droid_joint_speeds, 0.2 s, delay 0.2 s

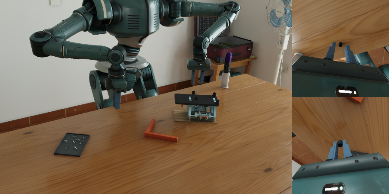R joints 54 66 -65 118 -106 89 -27, 381 -296 112, 0 -1 -100, 97 -26 0, 16. L joints 94 63 -125 136 -113 67 45, 283 233 76, 0 0 -100, -55 -84 0, 30. Torso joints 395. Base. Camera 1435 -905 688, -74 53 -40, 57 82 4

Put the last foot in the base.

[0.18, -0.72, -0.04, -0.22, -0.07, 0.31, 0.61, 1.00, -0.08, -0.01, -0.05, -0.01, -0.13, -0.05, 0.05, 0.73, -0.005, 0.000, 0.000, 0.00]
